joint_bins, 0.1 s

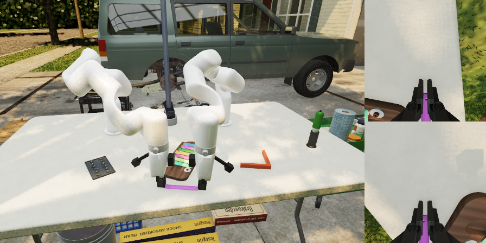R joints -19 51 51 98 -46 54 156, 599 -104 790, 0 3 -100, -96 28 0, 7. L joints -125 -59 134 77 45 63 77, 643 49 792, -1 -3 -100, 96 -27 -1, 6. Camera 1308 -144 1360, -90 16 -41, 17 99 0

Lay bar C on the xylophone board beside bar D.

125 122 131 133 132 129 130 25 131 134 126 133 127 129 125 23
